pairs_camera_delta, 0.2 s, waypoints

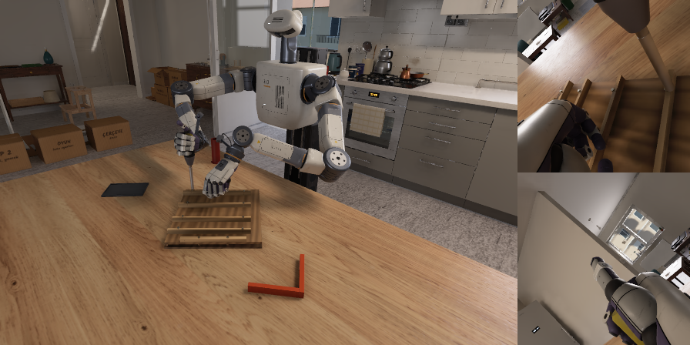R -200 -99 962, 61 20 -77, -78 -2 -63, 0, tips 66 94 80, 21 39 80, 5 38 79, -11 37 77, -29 45 75. L -141 84 1030, -1 90 43, 71 -29 64, 3, tips 17 -34 106, 18 -60 108, 6 -43 75, -10 -40 66, -21 -39 59. Base. Camera 564, 1 -90 -43

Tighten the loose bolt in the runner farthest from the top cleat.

R: position x=-1 y=+5 z=+1 rotation rx=-0.8 ry=+0.3 rz=-0.7 thumb thumb_x=-1 thumb_y=+0 thumb_z=+1 index index_x=+0 index_y=-1 index_z=-5 middle middle_x=+0 middle_y=+0 middle_z=-7 ring ring_x=+0 ring_y=+1 ring_z=-6 little little_x=+0 little_y=-1 little_z=-2 | L: position x=-1 y=+1 z=-1 rotation rx=+0.4 ry=-0.1 rz=-0.1 grip=+1 thumb thumb_x=+0 thumb_y=+0 thumb_z=+0 index index_x=+0 index_y=+1 index_z=-1 middle middle_x=+0 middle_y=+0 middle_z=+0 ring ring_x=+0 ring_y=+0 ring_z=-1 little little_x=-1 little_y=+0 little_z=+0 | base forward=+0 left=+0 turn_left=+0.0
